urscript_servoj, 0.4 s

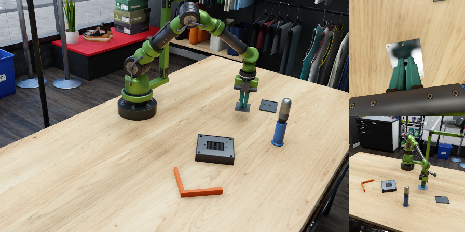R joints -11 38 33 95 -42 63 104, 372 265 65, 1 1 -100, 93 38 1, 7. Camera 931 -1024 732, -51 72 -48, 80 60 5
servoj([-0.1963, 0.6680, 0.5805, 1.6603, -0.7296, 1.0962, 1.8207])
rq_move(236)

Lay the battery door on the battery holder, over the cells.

servoj([-0.0348, 0.6222, 0.4994, 1.6890, -0.6524, 1.0740, 1.9843])
rq_move(255)
